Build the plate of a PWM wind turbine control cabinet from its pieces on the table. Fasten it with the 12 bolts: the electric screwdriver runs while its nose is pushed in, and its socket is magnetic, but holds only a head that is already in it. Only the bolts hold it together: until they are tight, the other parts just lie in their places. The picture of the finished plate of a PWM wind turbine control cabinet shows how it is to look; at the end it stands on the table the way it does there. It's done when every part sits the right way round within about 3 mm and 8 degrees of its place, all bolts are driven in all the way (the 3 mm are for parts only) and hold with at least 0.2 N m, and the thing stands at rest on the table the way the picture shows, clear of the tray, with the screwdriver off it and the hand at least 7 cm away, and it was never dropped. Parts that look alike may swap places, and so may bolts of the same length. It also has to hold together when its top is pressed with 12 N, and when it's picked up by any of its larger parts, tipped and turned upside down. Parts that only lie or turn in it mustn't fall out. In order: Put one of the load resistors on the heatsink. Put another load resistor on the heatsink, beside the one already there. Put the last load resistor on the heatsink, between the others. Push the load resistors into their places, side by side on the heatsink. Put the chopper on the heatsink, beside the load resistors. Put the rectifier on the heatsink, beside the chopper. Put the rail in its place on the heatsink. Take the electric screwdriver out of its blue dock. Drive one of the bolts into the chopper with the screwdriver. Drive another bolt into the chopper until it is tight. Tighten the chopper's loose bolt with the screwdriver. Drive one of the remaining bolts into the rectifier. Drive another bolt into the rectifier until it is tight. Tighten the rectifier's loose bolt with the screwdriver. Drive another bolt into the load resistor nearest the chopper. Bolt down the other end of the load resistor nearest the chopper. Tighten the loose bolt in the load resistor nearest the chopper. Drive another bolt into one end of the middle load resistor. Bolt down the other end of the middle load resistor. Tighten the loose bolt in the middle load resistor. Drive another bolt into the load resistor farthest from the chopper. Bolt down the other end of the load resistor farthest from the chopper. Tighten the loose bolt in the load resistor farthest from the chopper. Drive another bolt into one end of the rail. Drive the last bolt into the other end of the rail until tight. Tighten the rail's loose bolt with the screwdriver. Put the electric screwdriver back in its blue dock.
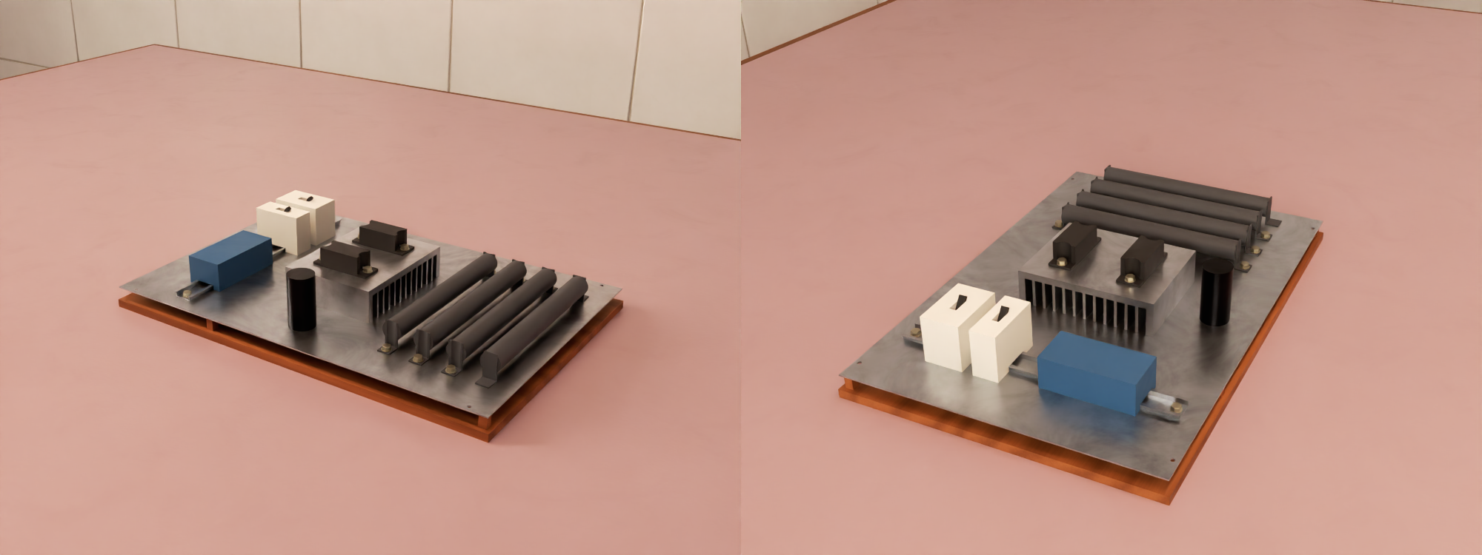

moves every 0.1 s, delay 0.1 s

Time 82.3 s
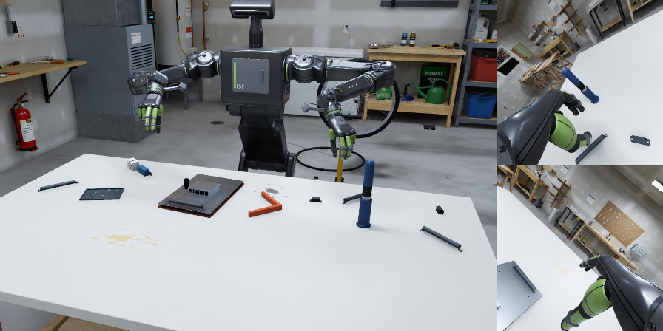C521 R410615633500594466498466406096t515488623i523606624m506606625r490540566l479539560e373592737 L579635620506599488462513592035t516475623i523425625m506425624r490460564l479461558e630572691

L531538512498491499500t501489497i500509499m500509499r500500497
L528536510498492500500t498519507i501495503m500496504r500500499l501500500
L523533508498493500500t498521507i501493503m500494504r500499504l500501505
L516530506499495500500l500501504
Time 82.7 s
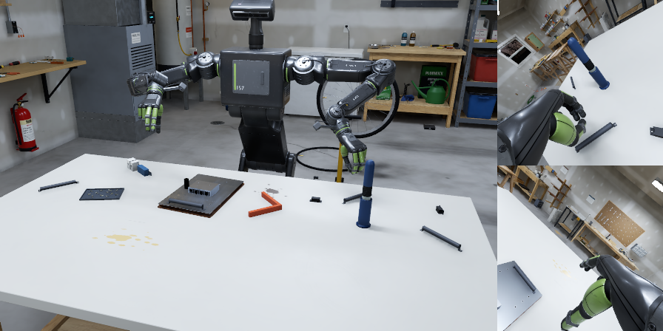C521 R411614633500594466498466406096t515488623i523606624m506606625r490540566l479539560e373593737 L593652625508599486450516585008t517459620i523437624m506436623r490460561l479460555e631572694

L509524504
L504515503500499499500r500501502l500500501
hold
hold
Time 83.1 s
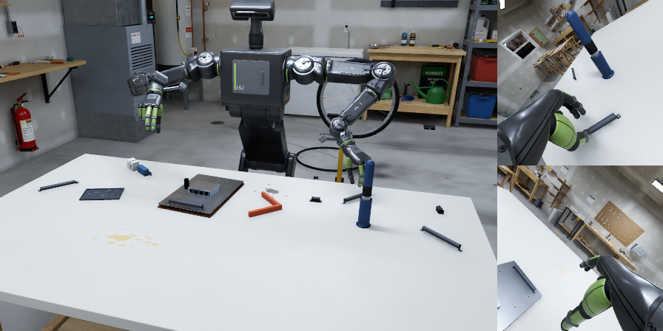C521 R411614633500594466498466406096t515488623i523606624m506606625r490540566l479539560e373593737 L598663627509599486446517583029t515475624i523431626m506431625r490459565l479461559e630575692

L500498501
hold
hold
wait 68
L501505501
